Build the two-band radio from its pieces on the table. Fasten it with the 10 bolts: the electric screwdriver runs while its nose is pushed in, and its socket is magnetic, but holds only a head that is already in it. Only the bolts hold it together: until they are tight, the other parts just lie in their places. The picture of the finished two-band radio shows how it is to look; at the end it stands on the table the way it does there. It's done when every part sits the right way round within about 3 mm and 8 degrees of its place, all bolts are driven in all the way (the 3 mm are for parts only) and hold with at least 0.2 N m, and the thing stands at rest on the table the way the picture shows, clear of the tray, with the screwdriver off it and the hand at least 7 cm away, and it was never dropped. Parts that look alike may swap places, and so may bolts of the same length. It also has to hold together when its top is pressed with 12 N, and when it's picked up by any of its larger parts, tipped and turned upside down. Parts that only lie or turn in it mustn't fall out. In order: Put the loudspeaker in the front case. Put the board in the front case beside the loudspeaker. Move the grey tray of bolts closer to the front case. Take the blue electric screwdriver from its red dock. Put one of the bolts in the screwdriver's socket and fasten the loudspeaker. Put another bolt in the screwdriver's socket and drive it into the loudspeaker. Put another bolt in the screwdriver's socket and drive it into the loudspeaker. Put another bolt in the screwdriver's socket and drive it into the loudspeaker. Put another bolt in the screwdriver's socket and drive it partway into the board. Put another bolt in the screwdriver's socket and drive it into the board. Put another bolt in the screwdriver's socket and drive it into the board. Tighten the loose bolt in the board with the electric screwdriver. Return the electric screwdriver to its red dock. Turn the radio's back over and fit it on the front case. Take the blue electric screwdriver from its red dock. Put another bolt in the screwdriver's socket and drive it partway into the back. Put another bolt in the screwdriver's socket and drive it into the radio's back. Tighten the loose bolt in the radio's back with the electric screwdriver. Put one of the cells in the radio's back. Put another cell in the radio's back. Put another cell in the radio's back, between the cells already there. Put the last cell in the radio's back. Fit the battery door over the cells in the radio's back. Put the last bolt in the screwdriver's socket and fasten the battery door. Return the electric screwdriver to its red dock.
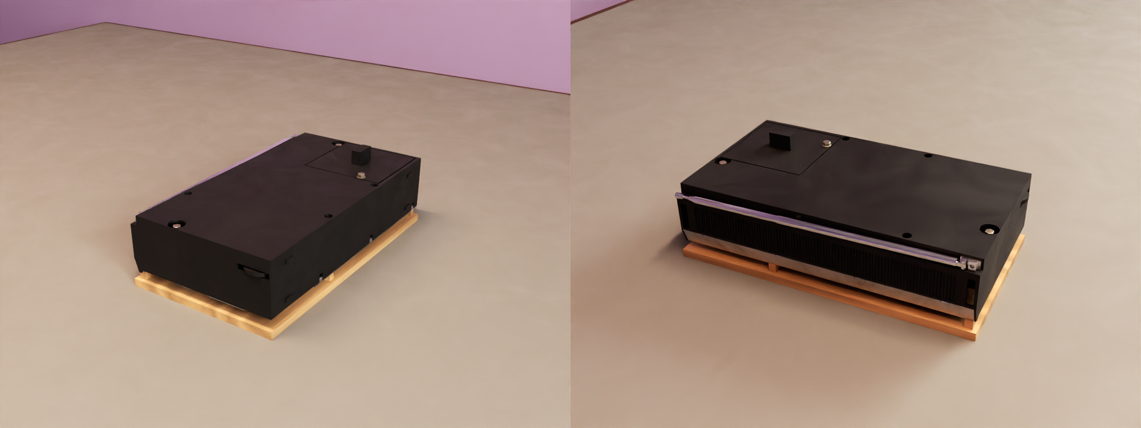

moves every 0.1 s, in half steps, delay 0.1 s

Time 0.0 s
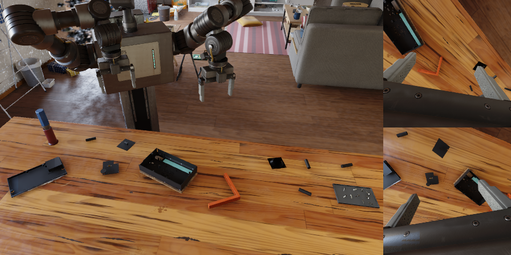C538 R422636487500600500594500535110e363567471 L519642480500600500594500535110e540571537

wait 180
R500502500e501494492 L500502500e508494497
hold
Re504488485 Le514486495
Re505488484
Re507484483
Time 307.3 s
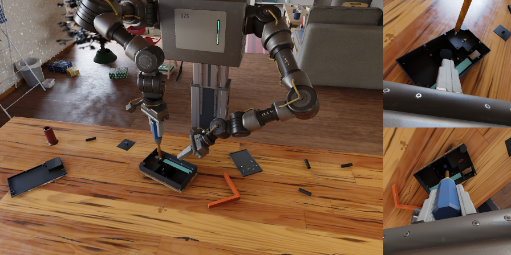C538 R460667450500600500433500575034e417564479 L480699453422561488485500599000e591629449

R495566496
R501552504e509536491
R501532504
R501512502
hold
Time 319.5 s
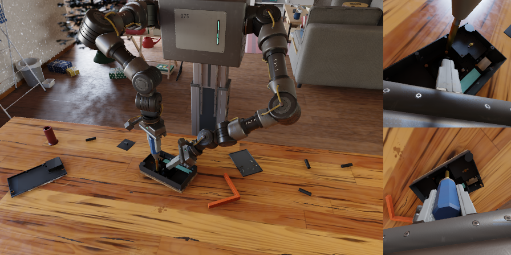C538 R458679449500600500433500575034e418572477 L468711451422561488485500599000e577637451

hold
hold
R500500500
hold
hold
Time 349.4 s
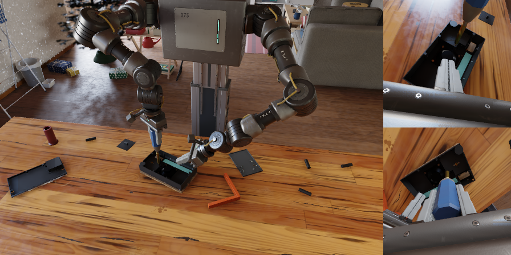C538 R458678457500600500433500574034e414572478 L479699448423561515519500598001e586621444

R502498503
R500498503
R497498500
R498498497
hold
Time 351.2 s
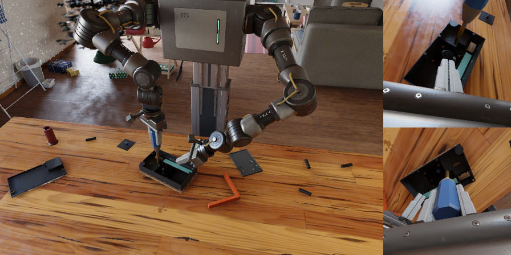C538 R458679457500600500433500574034e414573478 L479699448423561515519500598001e586621444

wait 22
R500502500
R501510502
R501516502
R501514502
R501512502
hold
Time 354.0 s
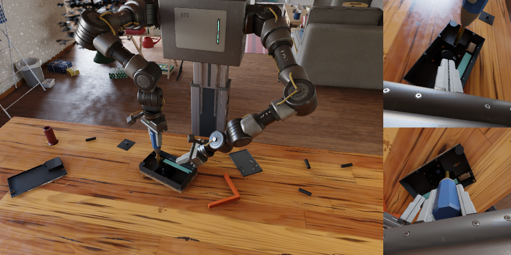C538 R458681457500600500433500574034e414574478 L479699448423561515519500598001e586621444

L494504499
L487510502
R498508501 L476518505
L465526506
R497508500 L459530508
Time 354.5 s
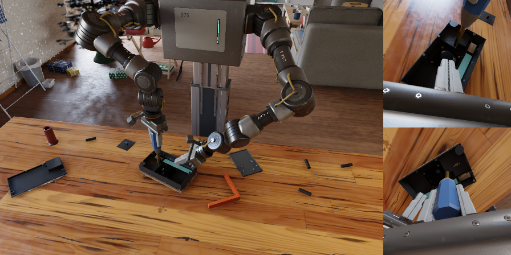C538 R459681458500600500433500574034e414575478 L477701449423561515519500598001e583623445

L459530508
L469526505
R500508500 L481520501
L491516501
L497514500
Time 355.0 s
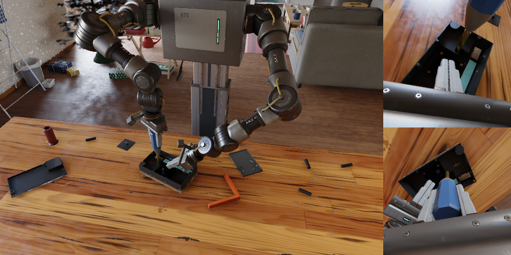C538 R458682457500600500433500574034e414575478 L469708450423561515519500598001e574628446

L497512500
R499508498 L497512500
L497510500
L500510500
R499506498 L500508500
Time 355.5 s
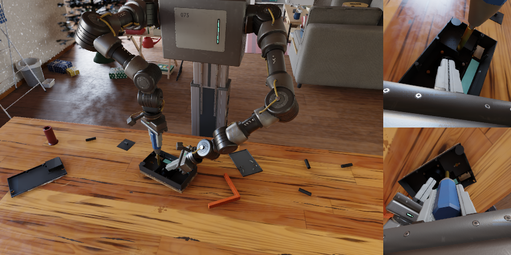C538 R458682457500600500433500574034e414575478 L468711450423561515519500598001e573630447

R499502498
R499500498
R499500498 L500508500500500497500
R499500498
hold
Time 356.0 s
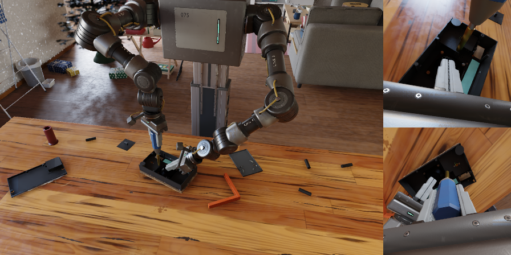C538 R458681457500600500433500574034e414575478 L468711450422561515519500598001e573631448

hold
hold
hold
hold
R500496500
R498488501
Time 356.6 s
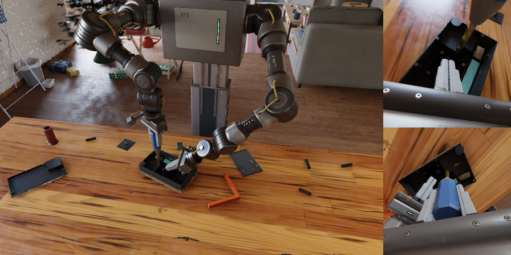C538 R458681457500600500433500574034e414575478 L468711450422561515519500598001e572631447

R499476498
R499466498
R500464500
R501464502
R500474500
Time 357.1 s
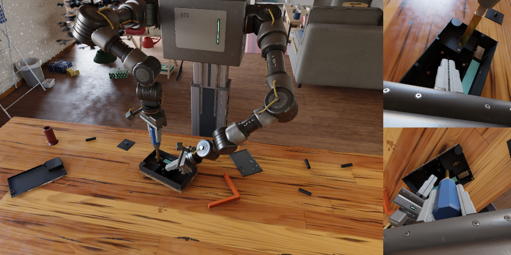C538 R458675457500600500433500574034e413571479 L468711450422561515519500598001e572631447

hold
hold
hold
hold
hold
hold
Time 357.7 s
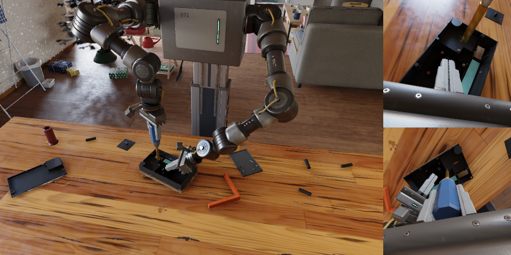C538 R458673457500600500433500574034e413568479 L468711450422561515519500598001e572631447

hold
R500498500
hold
hold
hold
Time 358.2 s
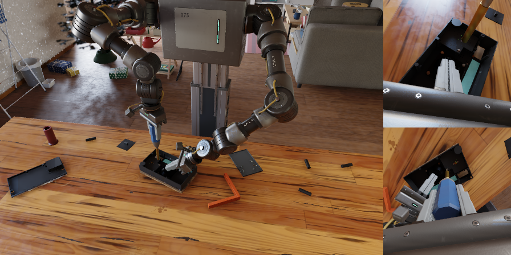C538 R458673458500600500433500574034e413568479 L468711450422561515519500598001e572631447

hold
hold
hold
R500498500
hold
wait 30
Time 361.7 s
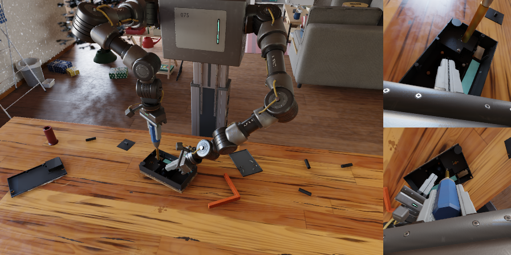C538 R458672458500600500433500574034e413568479 L468711450422561515519500598001e572631447

hold
hold
hold
hold
hold
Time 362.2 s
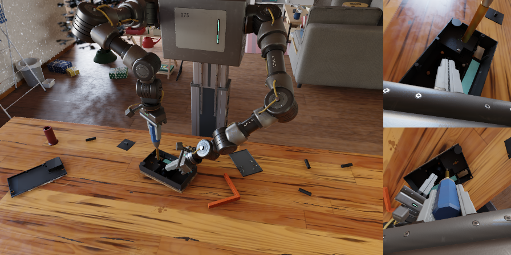C538 R458672458500600500433500574034e413568479 L468711450422561515519500598001e572631447

hold
hold
hold
hold
hold
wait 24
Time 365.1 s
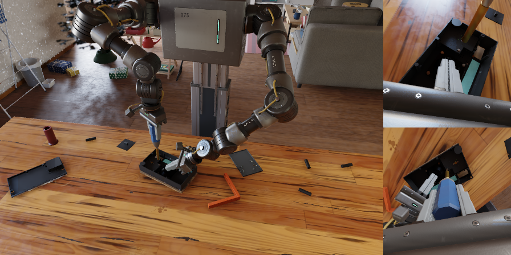C538 R458672458500600500433500574034e413568479 L468711450422561515519500598001e572631447

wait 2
R500492500 L507500500
R500480500e505480504 L512488499
R509460506500504500500 L520466498
R522440516500510500500 L532438496e542452479
R533438525500526500500 L558432502499500498500
R537456527501546502500 L582448514497502492500
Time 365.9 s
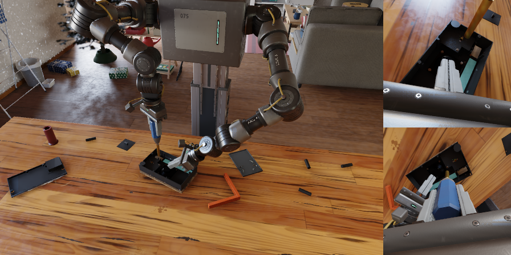C538 R460666459500600500435500576034e413563480 L471705450423562515519500598001e578626445

R538478529501562502500 L603478526493506483500
R537486527500568500500 L614496528484510472500
R538490529500570500500e522502494 L621510531481514464500
R538490532502570499500 L622512532479516458500
R539490533502568499500 L624512534480518455509e519440489
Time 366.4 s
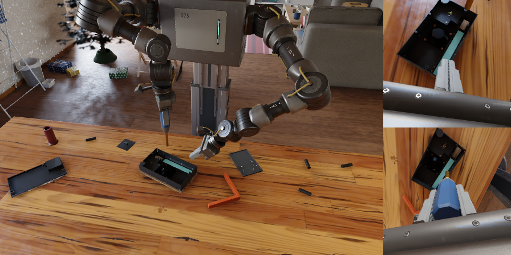C538 R470659466499600500486500599034e419561479 L499699456438577512526506596001e596610443

R541488532500568500500 L625510533480520455500
R540490531500566500500e533498491 L624512531483520456500
R536490529500562500500 L622512528484520455500e502474496
R531492522502550499500 L623510527486520453500
R520494518502534499500 L626510530486520453500e497502500
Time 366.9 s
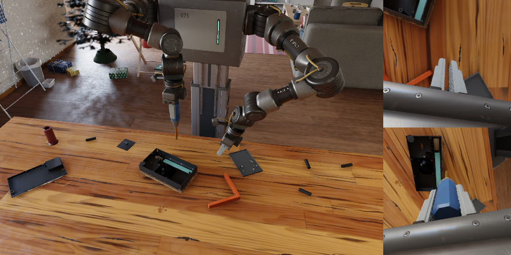C538 R480657473499600500541500591034e426561477 L530701463472596505544508589009e599600441

R509494509500520500500 L621512531489518458500
R504496505 L615516533493516466500e525528514
L596528527495510476500
L567544518
L537552507499502496500
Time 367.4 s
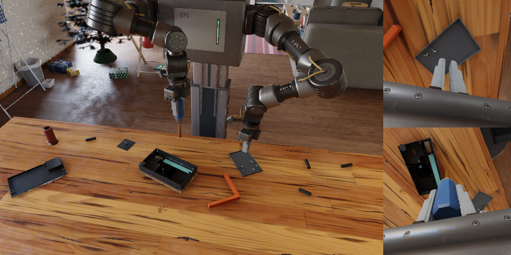C538 R482656475500600500552500586034e427561477 L555704470498600500556501583009e604604444

L517546503
L504532502
hold
hold
hold
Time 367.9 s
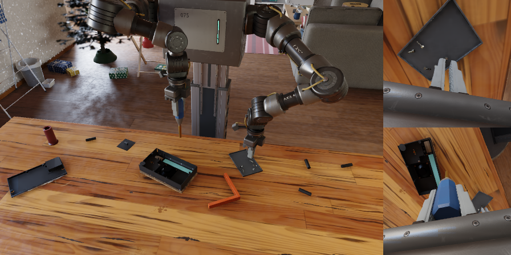C538 R482656475500600501551500586034e427561477 L560714471500600500557500582009e607611447

L500500500
hold
hold
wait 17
L500508500
L499522498
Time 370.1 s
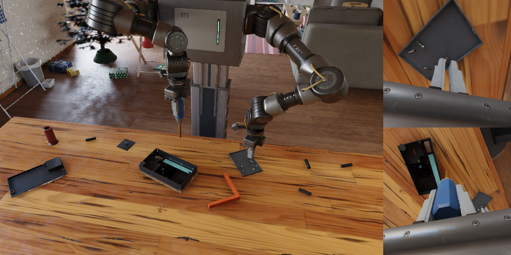C538 R482656475500600500551500586034e427561477 L560714471500600500557500582009e607611447

L499530498
L500532500
L500524500
L500516503
L498508501
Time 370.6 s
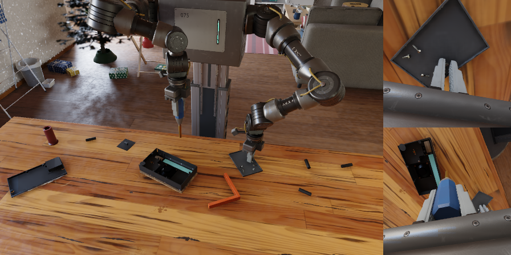C538 R482656475500600500551500586034e427561477 L560721470500600500557500582009e607615448

L500506500
hold
hold
L501502502500500500496
hold
hold
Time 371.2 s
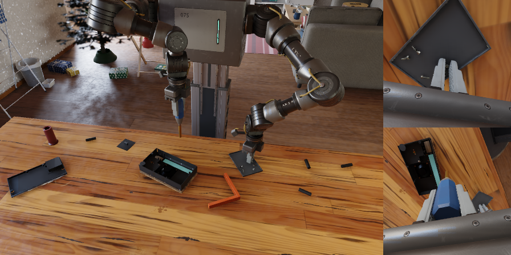C538 R482656475500600500551500586034e427561477 L560722470500600500557500582009e607616449

hold
hold
L500502500500500500497
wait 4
L498500501
L494496502
L487494502
L484496502
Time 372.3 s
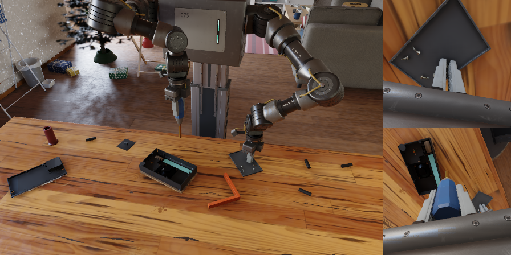C538 R482656475500600500551500586034e427561477 L559721471500600500557500582006e606616448

L485502503500500500505
hold
R500498500 L497502502
hold
hold
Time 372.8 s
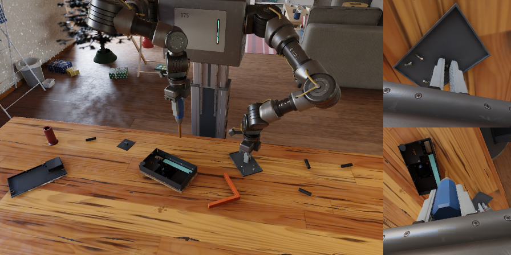C538 R482656475500600500551500586034e427561477 L557721471500600500557500582011e604617448

L500500500
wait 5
L503500498
L506500495
L508498494
L509498496
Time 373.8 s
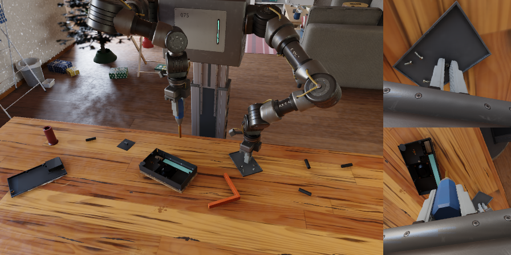C538 R482657475500600500551500586034e427561477 L557722471500600500557500582011e605617448

L509498496
L509500496
L508500494
L506500495
hold
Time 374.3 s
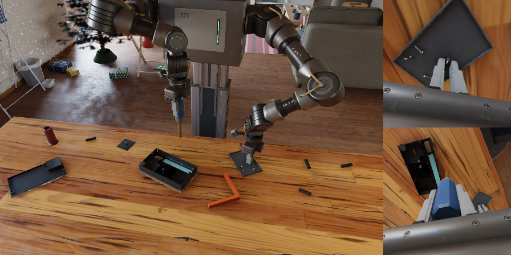C538 R482657475500600500551500586034e427561477 L560721469500600500557500582011e607616449

L500502500
hold
hold
hold
L500502500500500500495
hold
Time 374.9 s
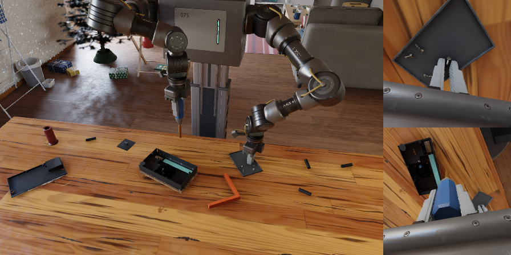C538 R482657475500600500551500586034e427561477 L560722469500600500557500582011e607616449

hold
L500502500500500500497
hold
hold
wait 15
R500500500 L498494501
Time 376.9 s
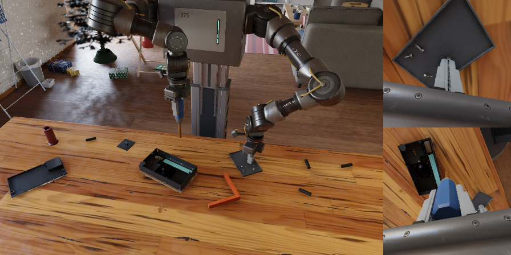C538 R482657475500600500551500586034e427561477 L560722469500600500557500582002e607616449

R500506503 L498482501
R500512503 L493460500
R498512504 L487438502
R498508501 L461430504502496513500
L432434505506488535500
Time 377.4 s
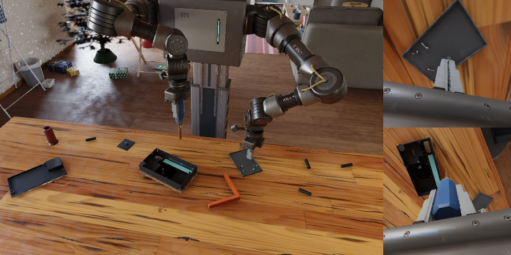C538 R482659475499600500551500586034e428563476 L558713469499600500557501582002e607612447

L409448507511480556500e580492538
L395458509513476569500
L391468510517476574500
L390472506520476575500
L392480504522478575500e537558555
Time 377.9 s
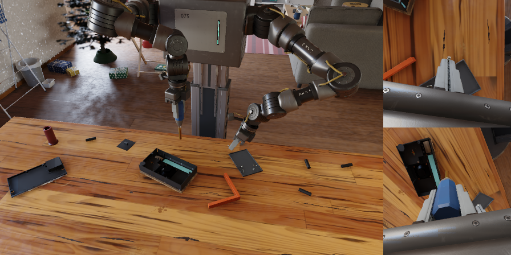C538 R482659475499600500551500586034e427563476 L531701472446584507534514593002e625614458

L395486505525480576500
L395494505528482576500
L398502505529484573500
L401506507528486569500
L408504510524490560500
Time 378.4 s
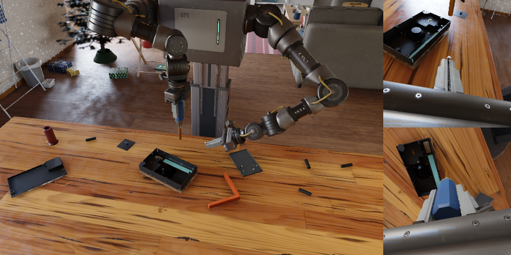C538 R482659475500600500551500586034e427563476 L508700473409540512515507599002e623630466

L415502512517494540500
L427500511507496520500
L434496508
L439492505e453516487
L446490504
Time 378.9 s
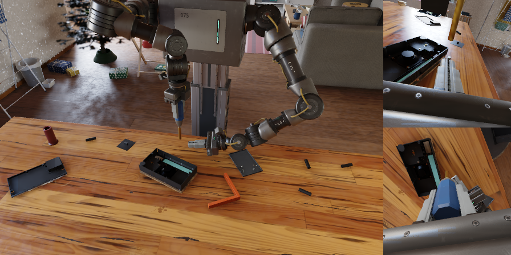C538 R482659475500600500551500586034e427563476 L489699475402516511511500599002e609648471

L458492503
L475494503
hold
R501498502 L498498501
L500498500
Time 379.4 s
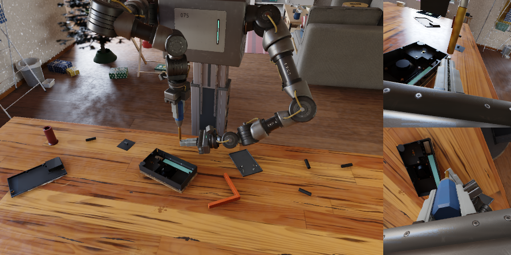C538 R482659475500600500551500586034e427563476 L481698476402516511511500599002e602649468

hold
hold
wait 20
R498500501
R498506501
R500508503
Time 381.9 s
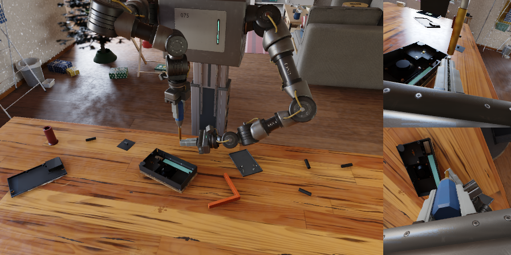C538 R481660475500600500551500586034e427564476 L481698476402516511511500599002e602649468

R501506502
R500502500
R499500498
R499500498500496500500
R502500499500486500500
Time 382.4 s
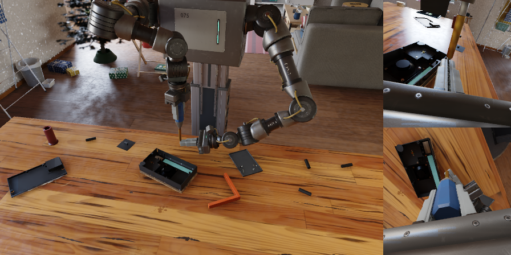C538 R482661475500600500551500586034e427565476 L481698476402516511511500599002e602649468

R503500500500478500500
R502500503498474501500
R501500504500474500500
R500500503500474500500
R498500501500476500500
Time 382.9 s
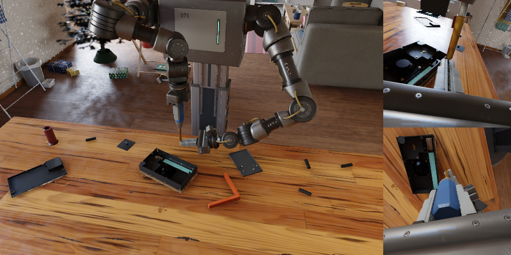C538 R482662476499600500536500593034e428565476 L481698476402516511511500599002e602649468

R499498498500476500500e501492502
R500498497502476499500
R502498499500474500500
R501498502500474500500
R500498503499474498500
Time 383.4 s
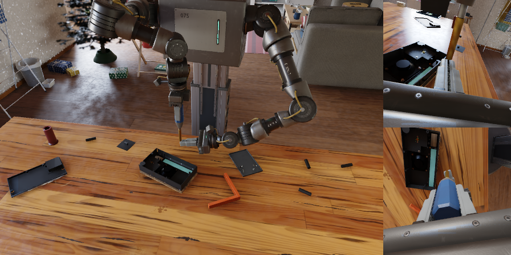C538 R482662475499600501513500599034e429564476 L481698476402516510511500599001e602650468

R500498503499476498500
R498498501500476500500
R498498501500476500500
R500496500500478500500
R501496502500484500500
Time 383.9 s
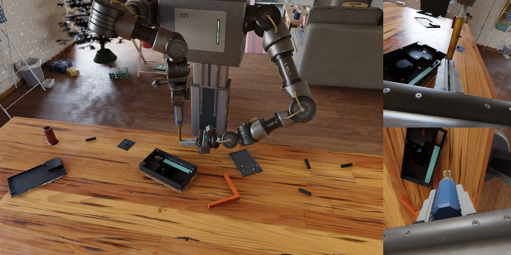C538 R482662476500600500491500600034e428564476 L481698476402516511511500599001e602649468

hold
hold
hold
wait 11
L500502500500500500514
L500502500500500500508
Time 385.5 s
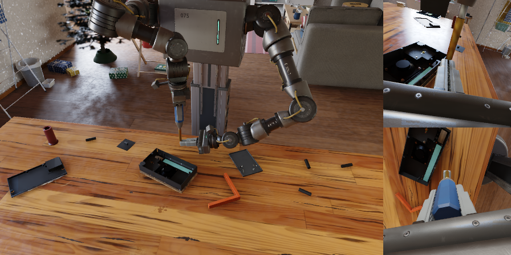C538 R482662476500600500486500599034e429563476 L481698476402516511511500599002e602649468

hold
hold
L501498502
L510496500
L525496497
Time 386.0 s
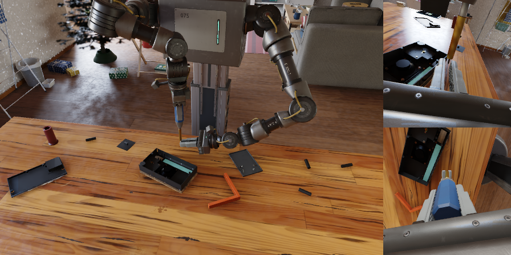C538 R482662476500600500486500599034e428563476 L481698476402516511511500599009e602650468

L549492492
R497498500 L560490484499500496500
R490498493e492492503 L544492458498502484500
R475498483 L511498433496506471496
R450498469 L476506419495508459500
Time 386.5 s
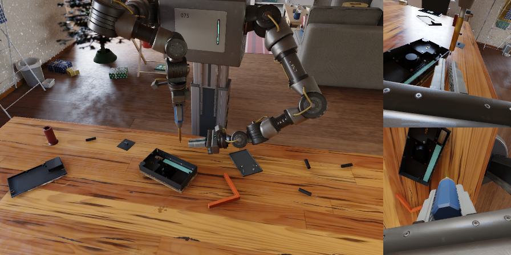C538 R481662475500600500486500599034e427563476 L492696470403523511511500599009e610640464

R429500457 L454516420495508452500
R412500450 L447514427492508451500
R408498448 L455508439493508456500
R408498448 L471504457495506469500
R410500447e444498526 L484502472496504481500
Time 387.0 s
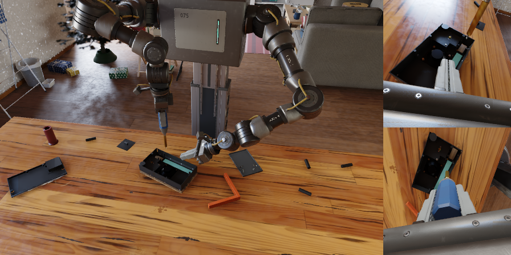C538 R464662465500600501486499599034e413563480 L482699453417554515518500598001e595629450

R416516450 L493502487499502491500
R427534457
R453556472
R476566488
R495558496
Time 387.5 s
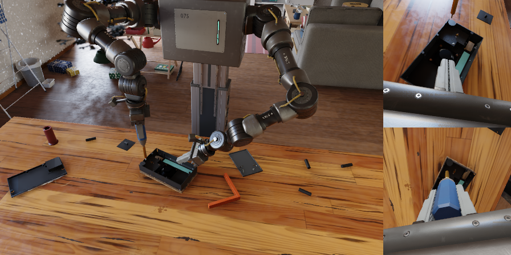C538 R445669454500600501486499599034e402568484 L480699449423562516520500598001e589626447

R500538500
R501516502
hold
hold
hold
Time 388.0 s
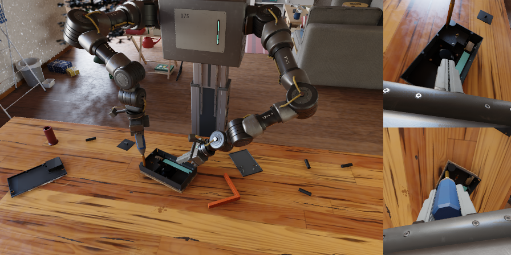C538 R444678453500600500486500599034e402575483 L480699449423562516520500598001e589626447

hold
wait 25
R500498497
Re506494498
R500500497 Le498492497
R500500500
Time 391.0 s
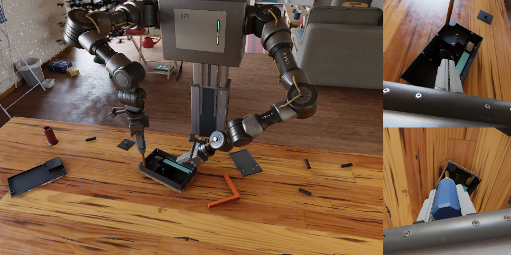C538 R444678453500600500486500599034e403574483 L480699449423562516520500598001e589626447

R501500502
R501500504
R500500503
R497500502
R497500500
